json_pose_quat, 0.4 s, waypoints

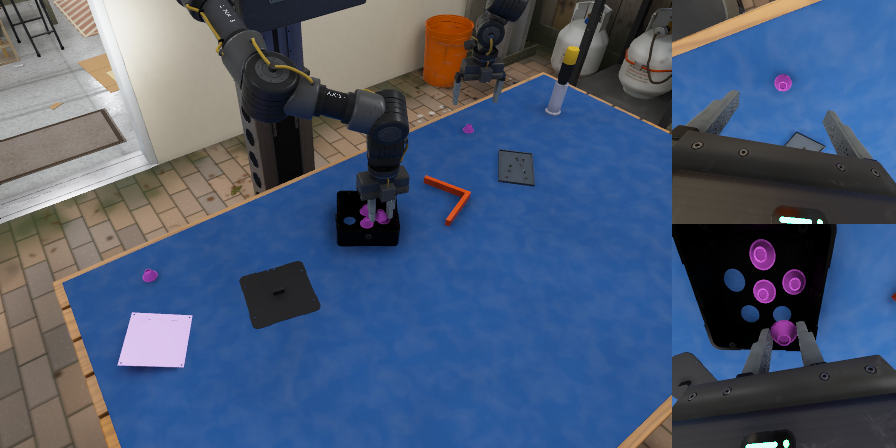R 527 -69 71, 0 0 -100, 35 94 0, 32. L 329 440 112, 0 -1 -100, 50 87 -1, 110. Base. Camera 1181 -625 873, -60 39 -70, 56 83 -2
{"right": {"position": [0.527, -0.069, 0.071], "rotation": [0.001, 0.176, 0.984, 0.000], "gripper": 0.032}, "left": {"position": [0.329, 0.440, 0.112], "rotation": [0.000, -0.256, -0.967, 0.003], "gripper": 0.110}, "base": [0.000, 0.000, 0.000]}

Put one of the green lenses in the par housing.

{"right": {"position": [0.528, -0.070, 0.050], "rotation": [0.045, 0.176, 0.983, -0.008], "gripper": 0.000}}
